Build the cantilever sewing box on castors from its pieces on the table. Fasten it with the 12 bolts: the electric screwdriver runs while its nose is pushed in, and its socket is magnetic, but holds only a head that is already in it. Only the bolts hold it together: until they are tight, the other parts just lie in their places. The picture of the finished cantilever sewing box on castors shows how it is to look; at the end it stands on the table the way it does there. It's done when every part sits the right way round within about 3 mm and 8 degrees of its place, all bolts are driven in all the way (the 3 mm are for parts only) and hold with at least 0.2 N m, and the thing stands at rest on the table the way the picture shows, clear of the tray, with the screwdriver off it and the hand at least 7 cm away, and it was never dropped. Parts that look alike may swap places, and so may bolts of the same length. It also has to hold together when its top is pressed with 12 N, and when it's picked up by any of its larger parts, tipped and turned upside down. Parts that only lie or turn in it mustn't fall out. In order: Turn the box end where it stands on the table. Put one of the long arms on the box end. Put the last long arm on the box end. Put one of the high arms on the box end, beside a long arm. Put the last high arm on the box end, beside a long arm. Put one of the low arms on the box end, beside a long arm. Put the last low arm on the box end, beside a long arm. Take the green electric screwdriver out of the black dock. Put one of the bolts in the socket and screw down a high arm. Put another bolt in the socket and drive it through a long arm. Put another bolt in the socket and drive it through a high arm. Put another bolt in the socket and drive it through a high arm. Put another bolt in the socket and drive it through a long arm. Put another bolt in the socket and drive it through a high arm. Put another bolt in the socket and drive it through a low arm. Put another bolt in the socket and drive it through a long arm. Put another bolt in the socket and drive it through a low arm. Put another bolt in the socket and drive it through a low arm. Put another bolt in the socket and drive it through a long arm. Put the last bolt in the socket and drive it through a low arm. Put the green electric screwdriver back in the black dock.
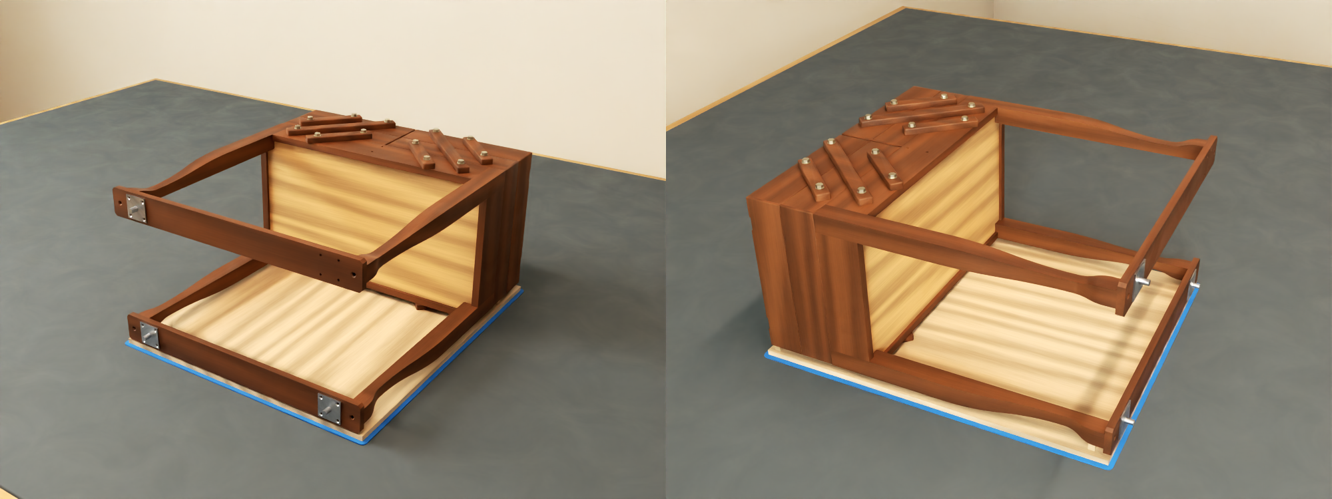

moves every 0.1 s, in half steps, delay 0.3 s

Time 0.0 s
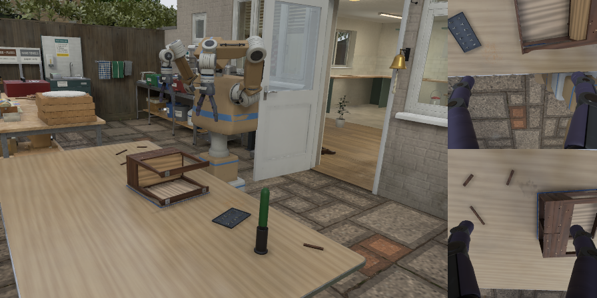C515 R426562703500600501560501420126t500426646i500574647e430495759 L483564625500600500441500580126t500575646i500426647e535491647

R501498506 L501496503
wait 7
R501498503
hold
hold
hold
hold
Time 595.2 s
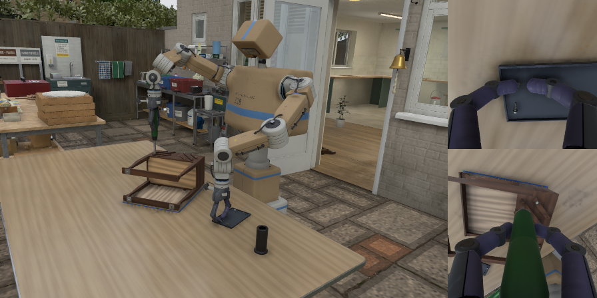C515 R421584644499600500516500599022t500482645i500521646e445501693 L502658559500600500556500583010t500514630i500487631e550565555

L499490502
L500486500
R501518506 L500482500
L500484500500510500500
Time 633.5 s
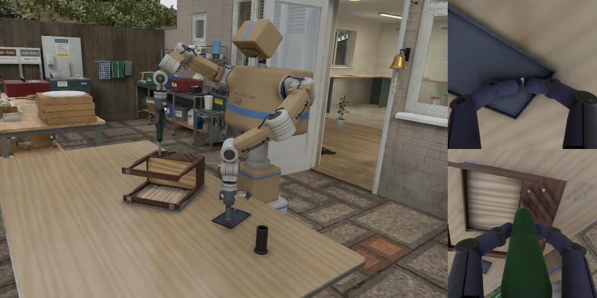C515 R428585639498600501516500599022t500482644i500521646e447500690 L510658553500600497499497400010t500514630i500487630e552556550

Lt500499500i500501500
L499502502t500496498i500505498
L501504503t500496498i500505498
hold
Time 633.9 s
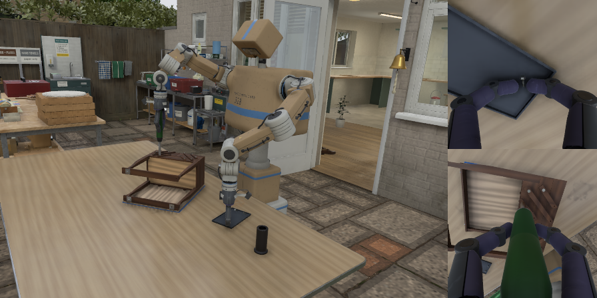C515 R428585639498600501516500599022t500482644i500521646e447500689 L509658553500600497499497400007t500512630i500488630e552556550

L502500501
Lt500498500i500502500
hold
Li500502500
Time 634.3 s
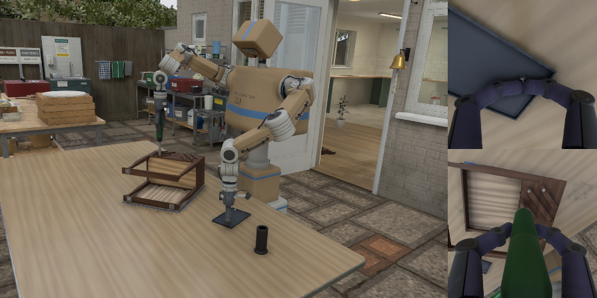C515 R428585639498600501516500599022t500482644i500521646e447500689 L509659553500600497499497400000t500509628i500493628e552557550

L501498503t500498500
L501494503
L501492503i500503499
L501490503
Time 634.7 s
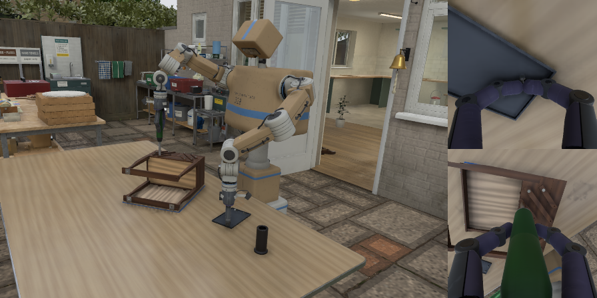C515 R428585639498600501516500599022t500482644i500521646e447500690 L509659553500600497499497400000t500508628i500493628e552556550

L501488503t500498499
L501488503
L501490503
L501494503
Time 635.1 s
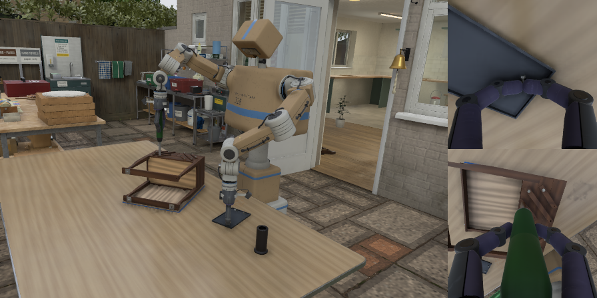C515 R428585639498600501516500599022t500482644i500521646e447500690 L510657553500600497500497400000t500508629i500493629e553556549

hold
hold
hold
hold
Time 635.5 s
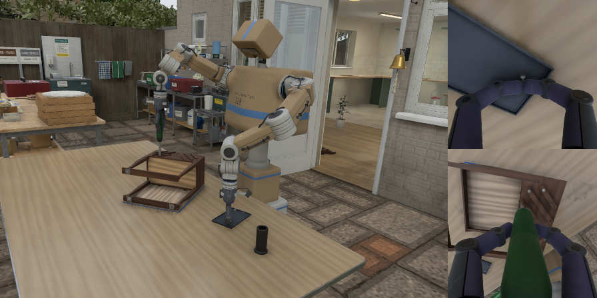C515 R428585639498600501516500599022t500482644i500521646e447500690 L509656553500600497500497400000t500508629i500493629e553555549

L501496503t500495497i500508496
L501492503t500491495i500513492
L499486502t500490494i500514491
L499482502i500515491
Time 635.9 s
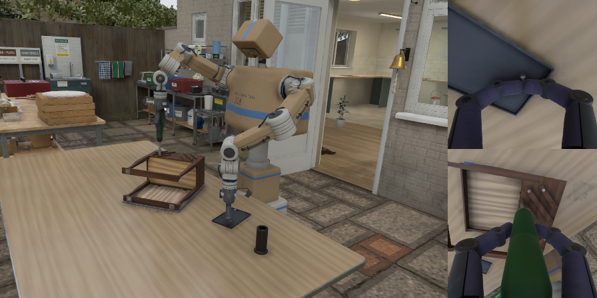C515 R428585639498600501516500599022t500482644i500521646e447500690 L510656553500600497499497400000t500508629i500493629e553555549

L499482502t500490493i500516490
L500486500
L499490502
L501494503
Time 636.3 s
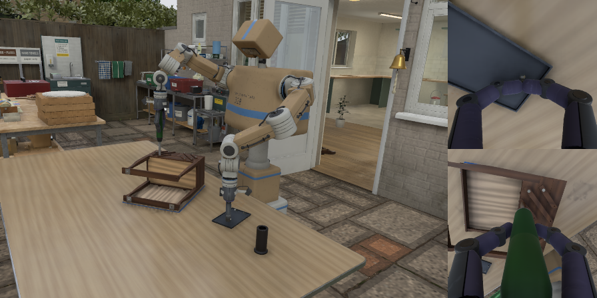C515 R428585639498600501516500599022t500482644i500521646e447500690 L509654553500600497499497400000t500507629i500494629e553554548

hold
hold
hold
hold
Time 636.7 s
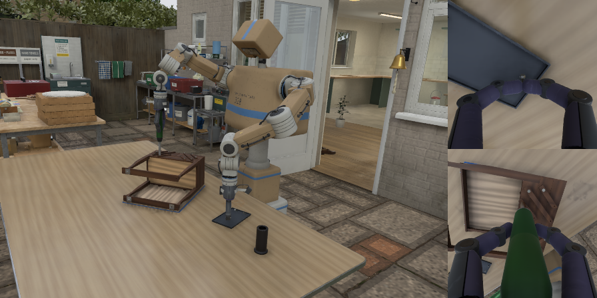C515 R428585639498600501516500599022t500482644i500521646e447500690 L509653553500600497500497400000t500507629i500494629e553553548

hold
hold
hold
hold
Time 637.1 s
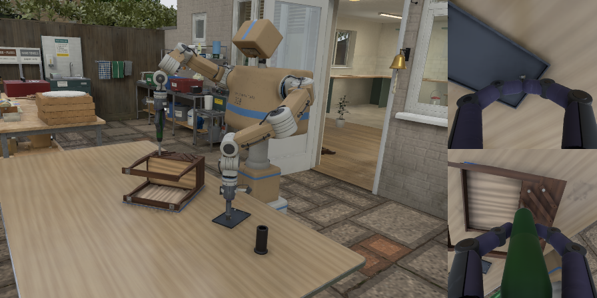C515 R428585639498600501516500599022t500482644i500521646e447500690 L509653553500600497500497400000t500507629i500494629e553553548

hold
Rt500520492i500467485
Rt500514495i500475491
R498514506t500511497i500480494
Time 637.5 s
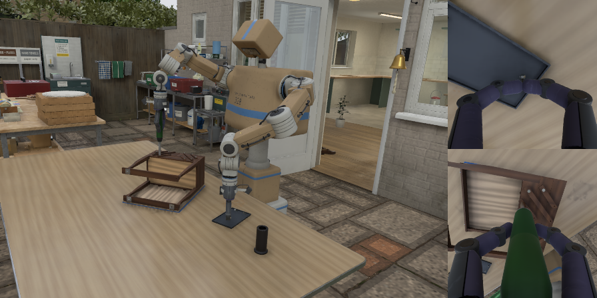C515 R428585639498600501516500599022t500482644i500521646e447500690 L509653553500600497500497400000t500507629i500494629e553553548

R498508506t500508498i500484495
R501502506t500506498i500487496
R501492506t500505499i500489497
R501490506501500498500t500504499i500491498
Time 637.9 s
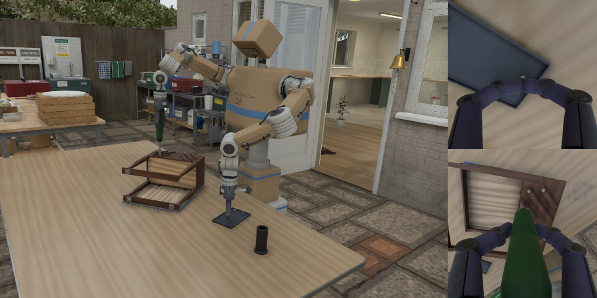C515 R428585639498600501516499599023t500481645i500521646e447500689 L509653553500600497499497400000t500507629i500494629e553553548

R501494506499500494500i500492498
R501500506498500492500t500504499i500493498
R501500506497500491500i500494498
R501502506498500492500t500503499
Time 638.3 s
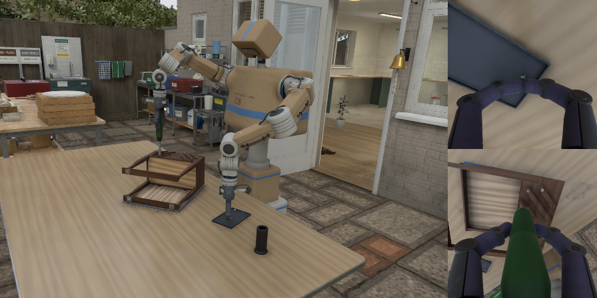C515 R428583640500600501516499599024t500480646i500521647e447499690 L509653553500600497499497400000t500507629i500494629e554553548

hold
R502504504i500495499
hold
R502502504
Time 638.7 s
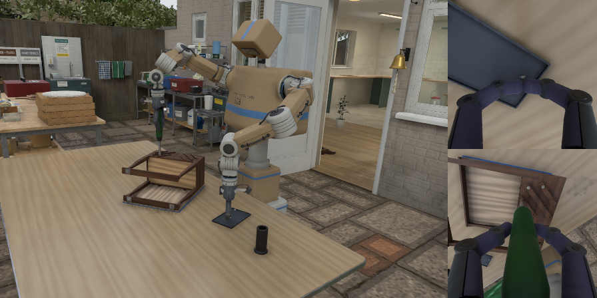C515 R428583640505600500516499599025t500480646i500521647e447500690 L509653553500600497499497400000t500507629i500494629e554553548

hold
hold
hold
Rt500503500
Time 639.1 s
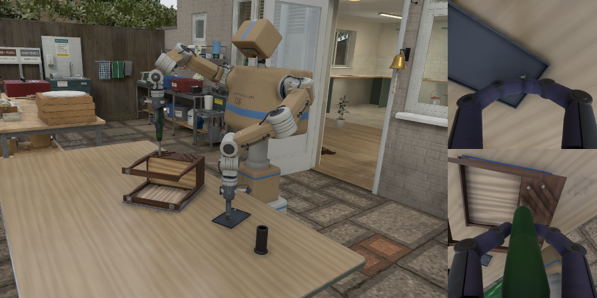C515 R428584640505600500516499599025t500480645i500521647e447501690 L509653553500600497500497400000t500507629i500494629e554553548

hold
hold
R502502504t500501499i500498499
Rt500500499i500501500
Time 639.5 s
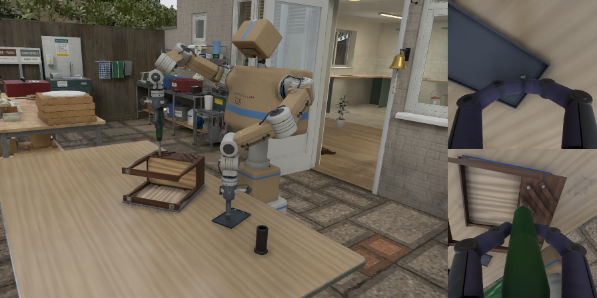C515 R428584640505600500516499599025t500480646i500521647e447501690 L509653553500600497500497400000t500507629i500494629e554553548

Rt500498500i500502500
R502502504t500496500i500504500
Rt500496500i500504500
Rt500497500
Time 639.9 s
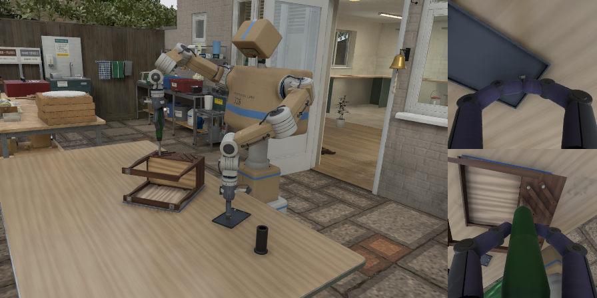C515 R428584640505600500516499599027t500479646i500523647e447501690 L509653553500600497499497400000t500507629i500494629e554553548

Rt500498500i500501500
hold
R499502504501500503500 L501496503
R498502503499500504500t500499500
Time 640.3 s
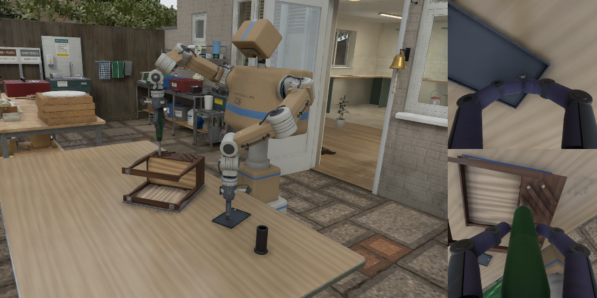C515 R428584640505600500516499599035t500475646i500526647e447501690 L509653553500600497500497400000t500507629i500494629e554553548

R498502503501500506500
R498502506501500506500
hold
hold
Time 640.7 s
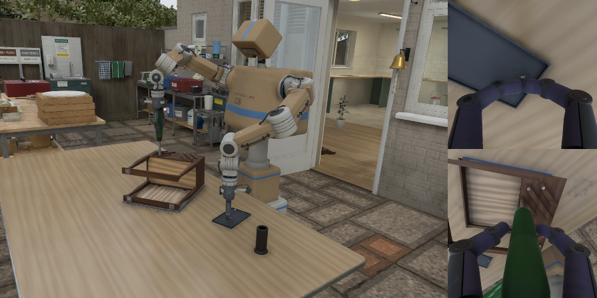C515 R427584640502600500516499599036t500474646i500526647e447500690 L509653553500600497500497400000t500507629i500494629e554553548

Ri500499500
Rt500504500i500495500
hold
Rt500504500i500495500
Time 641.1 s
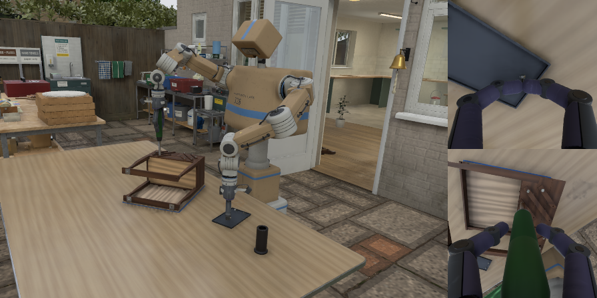C515 R427584640501600501516499599036t500473646i500526647e447500690 L509653553500600497500497400000t500507629i500494629e554553548

Rt500504501i500499500
Rt500504501
Rt500501500i500498499 Lt500490493
Rt500511495i500481493
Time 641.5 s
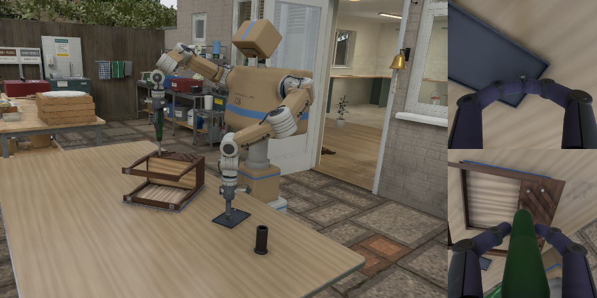C515 R427584640501600501516499599028t500478646i500523647e447500690 L509653553500600497499497400000t500507629i500494629e554553548

Rt500521490i500466484
Rt500527486i500459477
hold
Rt500527487i500460478
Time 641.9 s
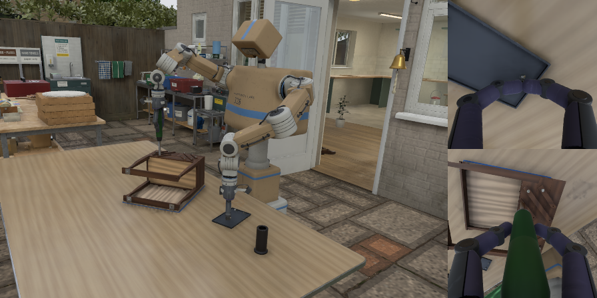C515 R427584640501600501516499599024t500480646i500521646e447500690 L509653553500600497499497400000t500507629i500494629e554553548

hold
hold
hold
hold
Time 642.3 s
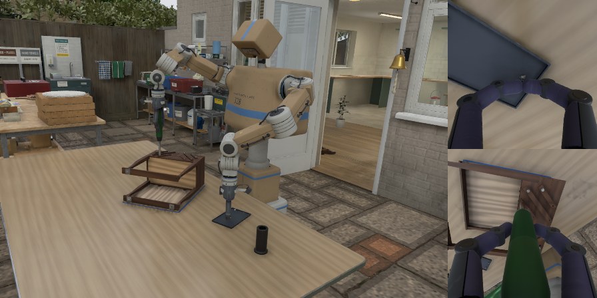C515 R427584640501600501516499599023t500481645i500520646e447500690 L509653553500600497500497400000t500507629i500494629e554553548

hold
hold
hold
hold
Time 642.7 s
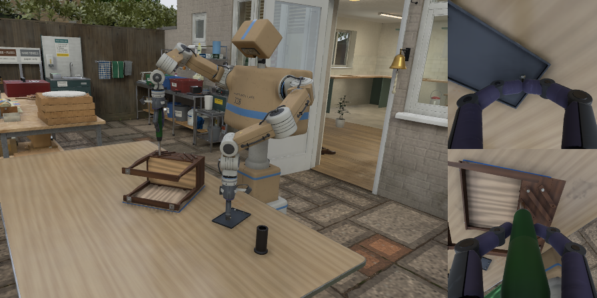C515 R427584640501600501516499599023t500481645i500520646e447500690 L509653553500600497500497400000t500507629i500494629e554553548

hold
hold
hold
hold
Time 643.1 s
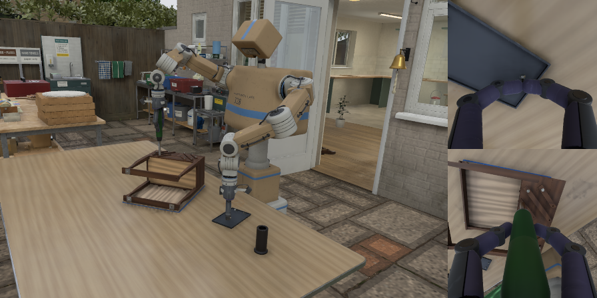C515 R427584640501600501516499599023t500481645i500520646e447500690 L509653553500600497500497400000t500507629i500494629e554553548

hold
hold
hold
hold
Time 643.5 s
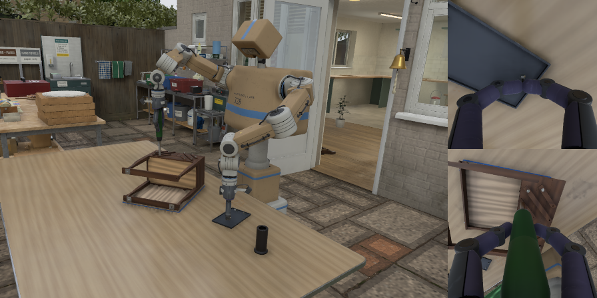C515 R427584640501600501516499599023t500481645i500520646e447500690 L509653553500600497500497400000t500507629i500494629e554553548

hold
hold
Li500516489
hold
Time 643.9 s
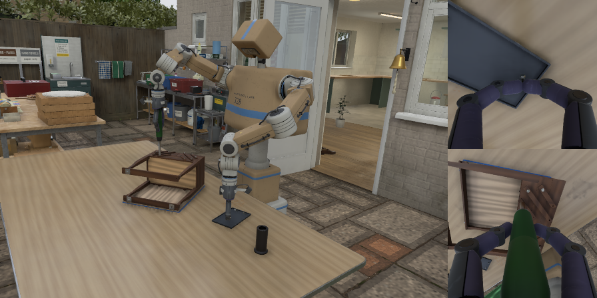C515 R427584640501600501516499599023t500481645i500520646e447500690 L509653553500600497499497400000t500507629i500494629e554553548

hold
hold
hold
hold
